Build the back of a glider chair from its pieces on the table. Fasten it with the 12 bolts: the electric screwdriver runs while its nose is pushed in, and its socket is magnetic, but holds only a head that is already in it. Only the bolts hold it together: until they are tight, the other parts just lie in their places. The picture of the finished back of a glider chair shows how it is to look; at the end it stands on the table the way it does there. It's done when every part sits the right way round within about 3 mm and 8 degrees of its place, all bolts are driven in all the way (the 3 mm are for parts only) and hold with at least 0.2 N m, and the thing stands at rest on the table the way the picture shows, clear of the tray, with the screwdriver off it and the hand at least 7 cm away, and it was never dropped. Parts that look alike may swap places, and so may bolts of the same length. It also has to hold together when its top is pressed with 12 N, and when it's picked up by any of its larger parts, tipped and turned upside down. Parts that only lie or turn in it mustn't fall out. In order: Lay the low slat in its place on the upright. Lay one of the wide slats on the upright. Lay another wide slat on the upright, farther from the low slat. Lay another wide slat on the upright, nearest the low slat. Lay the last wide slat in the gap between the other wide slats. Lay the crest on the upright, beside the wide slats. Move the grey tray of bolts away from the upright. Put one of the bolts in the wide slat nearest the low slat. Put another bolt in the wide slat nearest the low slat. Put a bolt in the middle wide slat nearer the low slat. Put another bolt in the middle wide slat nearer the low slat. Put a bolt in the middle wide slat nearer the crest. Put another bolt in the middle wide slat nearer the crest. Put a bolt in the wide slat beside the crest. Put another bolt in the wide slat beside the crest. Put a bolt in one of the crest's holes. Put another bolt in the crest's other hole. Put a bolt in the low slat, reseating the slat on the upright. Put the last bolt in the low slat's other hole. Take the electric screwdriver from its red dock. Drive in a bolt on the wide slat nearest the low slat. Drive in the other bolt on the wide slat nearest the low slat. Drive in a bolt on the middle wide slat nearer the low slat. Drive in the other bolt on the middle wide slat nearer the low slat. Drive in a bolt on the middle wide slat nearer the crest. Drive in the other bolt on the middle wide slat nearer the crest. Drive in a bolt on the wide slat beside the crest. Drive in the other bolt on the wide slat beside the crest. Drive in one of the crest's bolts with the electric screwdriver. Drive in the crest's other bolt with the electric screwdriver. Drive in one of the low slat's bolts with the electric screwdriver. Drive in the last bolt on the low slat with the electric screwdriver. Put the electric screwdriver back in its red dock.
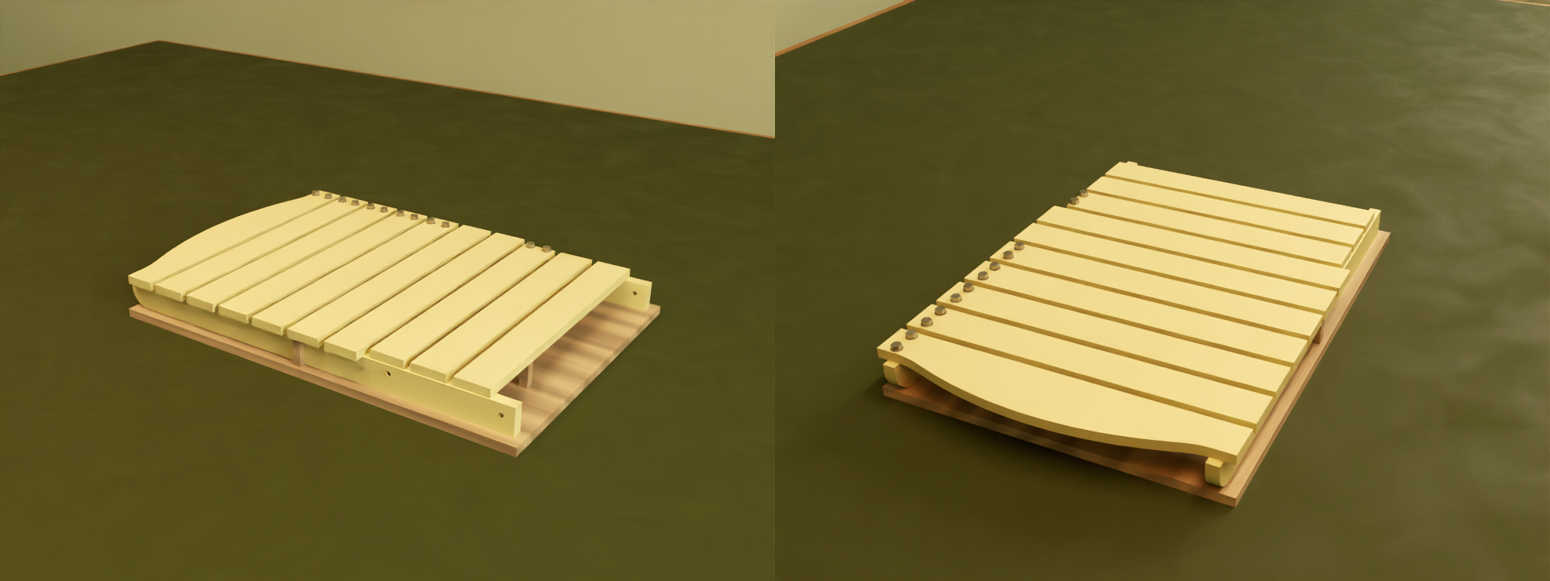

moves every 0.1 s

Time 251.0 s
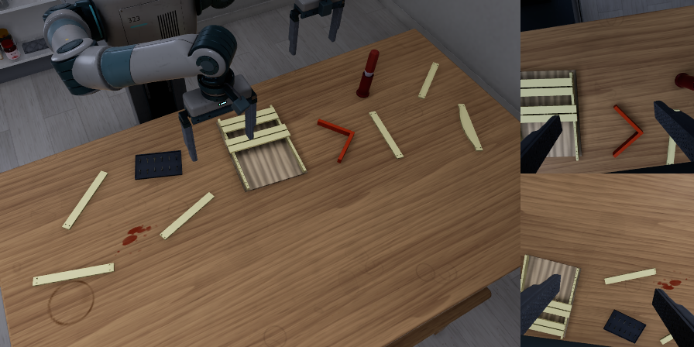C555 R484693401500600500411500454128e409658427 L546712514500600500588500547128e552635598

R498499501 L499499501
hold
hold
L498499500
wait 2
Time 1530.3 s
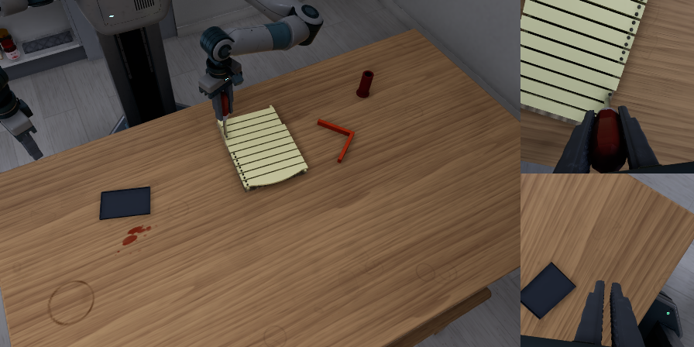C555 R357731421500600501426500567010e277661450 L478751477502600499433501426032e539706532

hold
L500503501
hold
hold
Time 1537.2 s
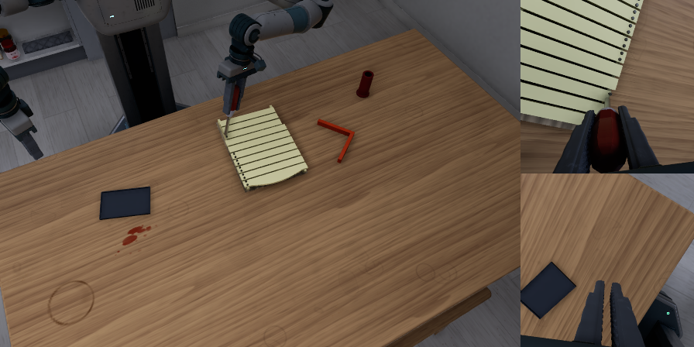C555 R357731422500600501426500567010e277661450 L483751483482595476436470429032e550710560

L503500504
L500499501
L498497499503500497500
L496494496506500495500
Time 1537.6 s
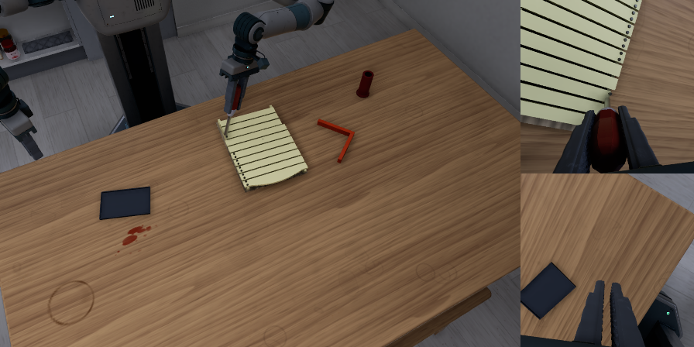C555 R357731421500600501426500567010e277661450 L484751483481595475437468430032e550710563

L493492493509500492500
L491491491510500490500e486487447
L490491490511500489500e484479444
L492491491511500488500e485472448
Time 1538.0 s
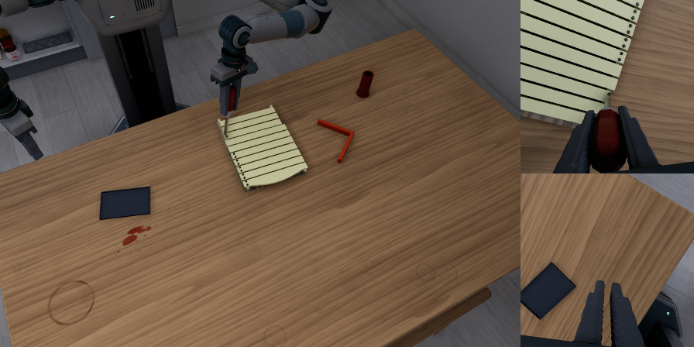C555 R357731421500600501426500567010e277661450 L481749480492599487434485427032e546706546

L493493492510500490500e485473455
L494495494508500492500e487478465
L496497497505500496500
L499497499
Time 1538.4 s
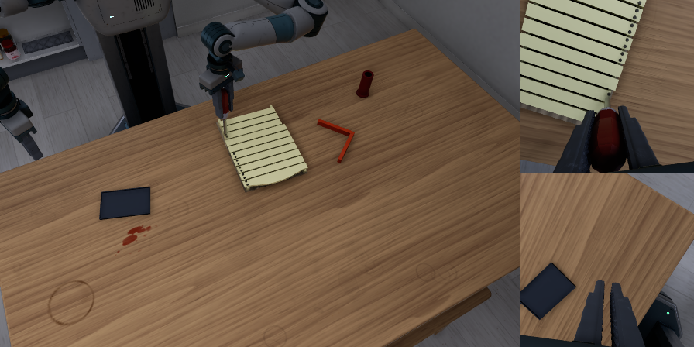C555 R357731421500600501426500567010e277661450 L479748477502600498433500426032e541698532

hold
hold
hold
hold
hold
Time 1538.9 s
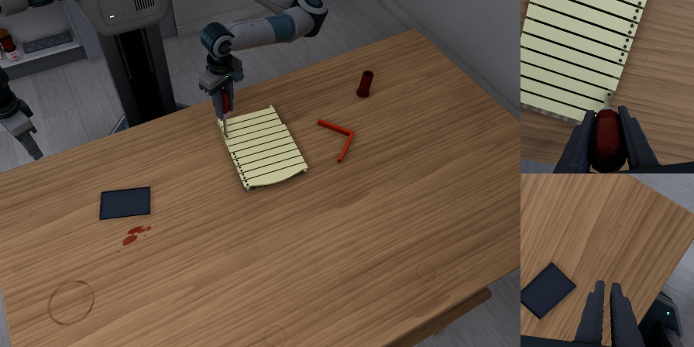C555 R357731421500600501426500567010e277661450 L479748477502600498433500426032e541698532

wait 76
L500499500
L501500498
L502500496
L503500495
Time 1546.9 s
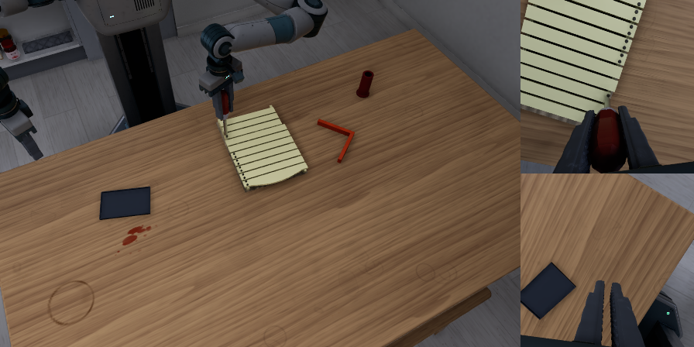C555 R357731421500600501426500567010e277661450 L479748476502600498433500426032e541698532

L503500496
L502501498
L501501500
hold
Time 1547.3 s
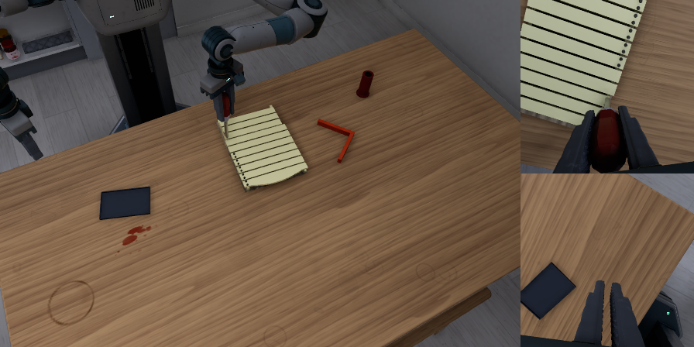C555 R357731421500600501426500567010e277661450 L480749475502600498433500426032e541698531

L500501502
hold
hold
L500500502
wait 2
L500500501
hold
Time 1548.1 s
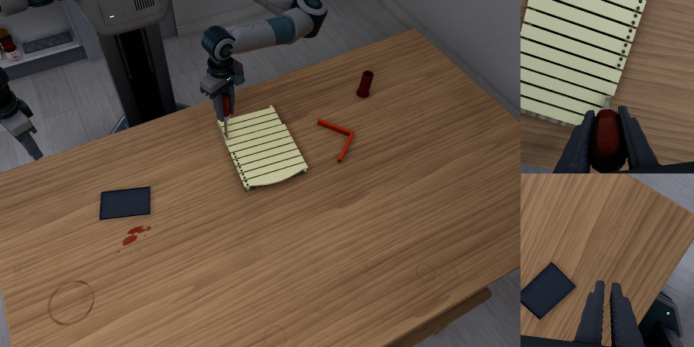C555 R357731421500600501426500567010e277661450 L479749475502600498433500426032e541698531

hold
L501499501
hold
L501500501
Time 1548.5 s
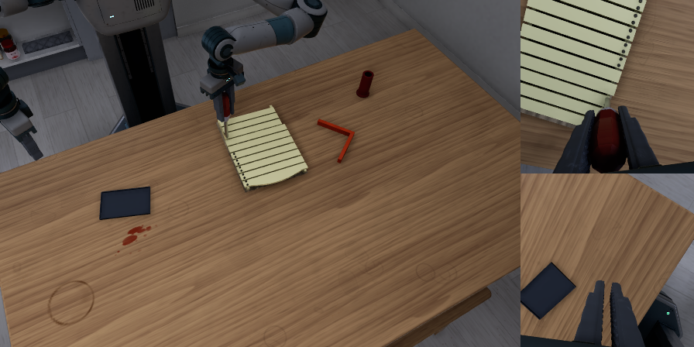C555 R357731421500600501426500567010e277661450 L480749475502600498433500426032e541698531

hold
hold
L500499501
hold
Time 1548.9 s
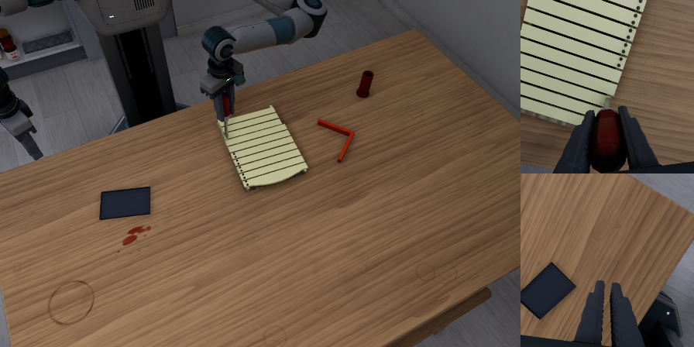C555 R357731421500600501426500567010e277661450 L480749475502600498433500426032e541698531

hold
hold
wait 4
Le494520499
hold
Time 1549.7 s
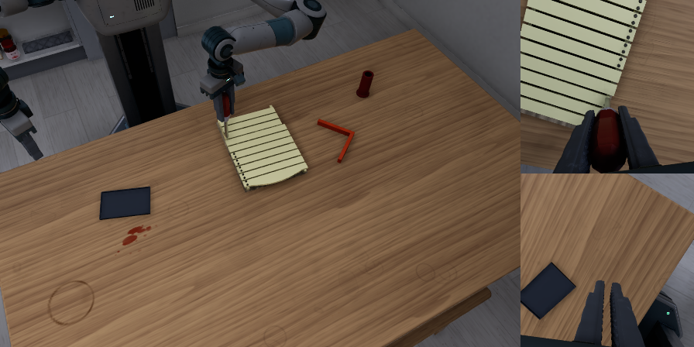C555 R357732421500600501426500567010e277661450 L479749474502600498433500426032e540700531

hold
L501499501
hold
hold
